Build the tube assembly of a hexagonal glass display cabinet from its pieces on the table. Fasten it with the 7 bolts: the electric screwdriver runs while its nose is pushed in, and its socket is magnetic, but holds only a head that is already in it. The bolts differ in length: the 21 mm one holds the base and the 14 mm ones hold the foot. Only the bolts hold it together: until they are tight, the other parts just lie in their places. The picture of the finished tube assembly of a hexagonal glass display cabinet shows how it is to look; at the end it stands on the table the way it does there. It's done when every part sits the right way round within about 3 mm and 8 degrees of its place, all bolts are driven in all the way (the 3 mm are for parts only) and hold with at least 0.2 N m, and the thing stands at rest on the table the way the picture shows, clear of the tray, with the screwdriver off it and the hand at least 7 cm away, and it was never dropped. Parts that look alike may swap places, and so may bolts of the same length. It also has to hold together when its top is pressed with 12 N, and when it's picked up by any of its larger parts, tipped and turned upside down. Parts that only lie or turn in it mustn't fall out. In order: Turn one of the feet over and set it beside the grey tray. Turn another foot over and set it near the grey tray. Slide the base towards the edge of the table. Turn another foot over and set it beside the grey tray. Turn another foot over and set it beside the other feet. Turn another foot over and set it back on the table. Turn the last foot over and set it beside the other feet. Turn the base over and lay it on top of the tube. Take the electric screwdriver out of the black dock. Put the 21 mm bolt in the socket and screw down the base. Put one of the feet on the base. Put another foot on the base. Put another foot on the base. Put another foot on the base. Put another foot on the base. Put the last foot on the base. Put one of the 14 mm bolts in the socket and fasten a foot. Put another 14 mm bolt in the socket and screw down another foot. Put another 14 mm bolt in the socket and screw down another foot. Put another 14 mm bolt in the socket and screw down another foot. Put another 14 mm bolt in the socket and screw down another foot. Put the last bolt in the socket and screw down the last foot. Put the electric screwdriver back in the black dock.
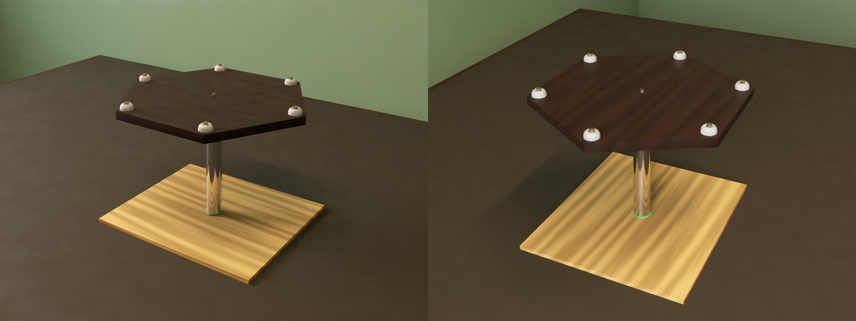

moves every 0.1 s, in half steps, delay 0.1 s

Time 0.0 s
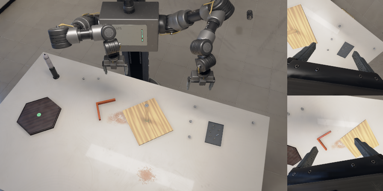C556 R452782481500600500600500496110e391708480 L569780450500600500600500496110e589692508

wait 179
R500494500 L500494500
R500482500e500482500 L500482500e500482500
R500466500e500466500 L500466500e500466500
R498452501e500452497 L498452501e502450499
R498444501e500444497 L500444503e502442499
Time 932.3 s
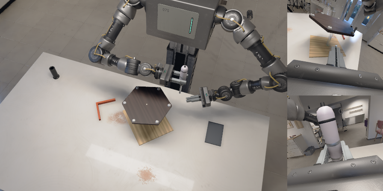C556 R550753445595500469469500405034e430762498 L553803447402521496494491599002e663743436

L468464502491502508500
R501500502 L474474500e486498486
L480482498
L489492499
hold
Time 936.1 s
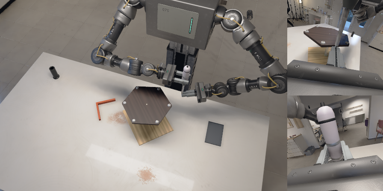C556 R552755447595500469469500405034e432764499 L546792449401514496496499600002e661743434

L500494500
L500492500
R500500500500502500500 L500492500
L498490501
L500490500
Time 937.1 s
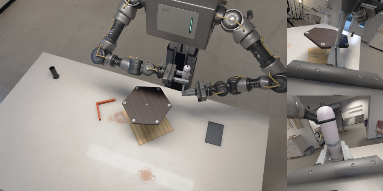C556 R552754447595500468468500405034e432764499 L546790449401515496496499600002e662742434

L498494501499500511500
L497494500499500514500
L499496498498500517500
L497496500499500518500
L498496501500500516500
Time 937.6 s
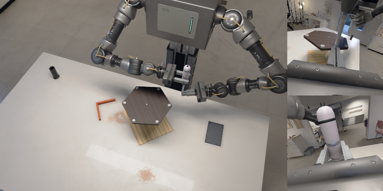C556 R553754447595500468468500405034e432764499 L546790449400506497496500600001e661744434

L498496501500500510500
L498502501
L497504500
hold
hold
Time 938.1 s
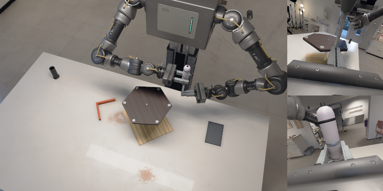C556 R553754447595500468468500405034e432764499 L545790449400499497497499600002e659748435

hold
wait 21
L500500500
L501506502
L501510502
hold
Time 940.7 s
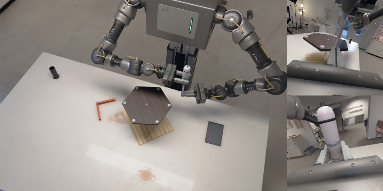C556 R553755447595500468468500405034e432765499 L545791449400499497497499600002e659748435

hold
hold
hold
hold
hold
hold
L500500500
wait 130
L501500502500500490500
L501500502501500482500
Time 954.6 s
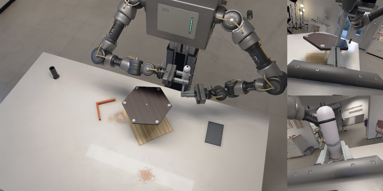C556 R553754447595500468468500405034e432765499 L546792449400499497497499600002e658749436

L501498502
L500498503501500494500
L500498500
L499496498
L500494500
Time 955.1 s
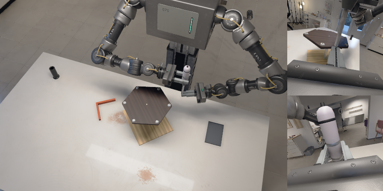C556 R553754447595500468468500405034e432765499 L546792449400508497496499600002e660746435

L500494500
L500492500
L498492501
L498492501
L498492501
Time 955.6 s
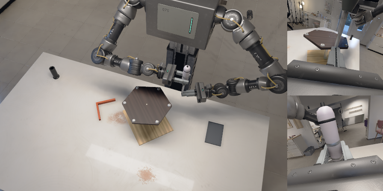C556 R553754447595500468468500405034e432765499 L546791449400508497496499600002e661745435

L500492500
L500492500
hold
L500494500500500503500
L500494500499500506500
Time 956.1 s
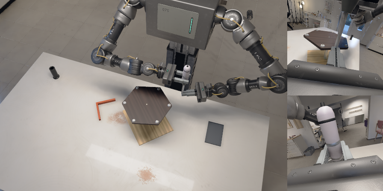C556 R553754447595500468468500405034e432764499 L546790449400508497496499600002e661744435

L500494500499500508500e492508496
L498494501499500511500
L498496501499500511500
L497496500500500510500
L498498501501500507500
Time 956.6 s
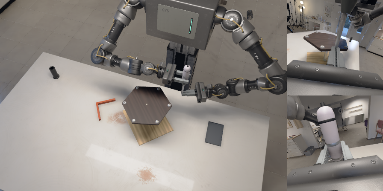C556 R552754447595500469469500405034e432764498 L546789448400502496496499600002e660746434

L498500501499500506500
L498504501
hold
L498502501
L498500501
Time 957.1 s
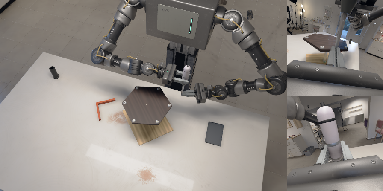C556 R552754447595500468468500405034e432765498 L546790449400499497497499600002e659748435

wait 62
L498500501500500500540
L498500501500500500540
L498498501500500500540
L500498500500500500540
L500500500500500500540
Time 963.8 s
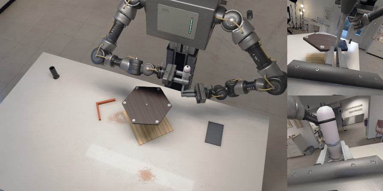C556 R552755447595500468468500405034e432765499 L545790449400499497497499600016e659748435

L500502500500500500540
L500500500500500500540
L501500502500500500540
L501500502500500500538
hold
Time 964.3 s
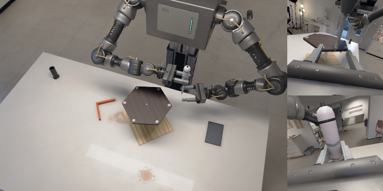C556 R553755447595500468468500405034e432765499 L545790449400499497497499600076e659748435

hold
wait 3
L501500502
L507500502
L514500501
L521500501
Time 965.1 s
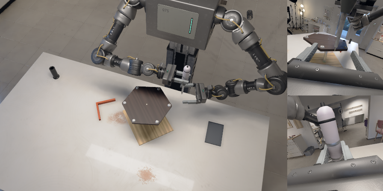C556 R552754447595500468468500405034e432765499 L546790449400499497497499600100e659748435

R498498501 L519498498499500498500
R490494500 L502496493499502496500
R476486499 L476490489499504496500
R453476496 L442484480499506493500
R432468493 L416480475498508491500
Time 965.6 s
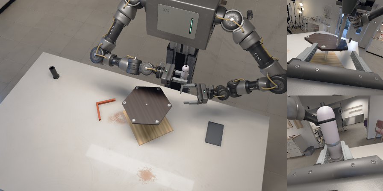C556 R550753447595500468468500405034e430764499 L546789447400501498498500600100e661745435

R413460491 L401478470498508488500e430494446
R400458488 L395480469497508487500
R393462489 L396482470497508487500
R393474489 L402484477497510487500
R397482488e442450546 L400484478497512484500
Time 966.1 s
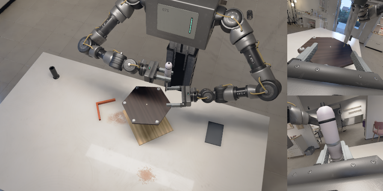C556 R526744444595500468468500405034e415752507 L521785440401511505506501600100e644744422

R401490485 L400484481497512484500
R395498485 L398490482497512484500e397468452
R391508486 L397496488496512483500
R386516486 L395504495496514480500
R390522488 L397512503495518478500
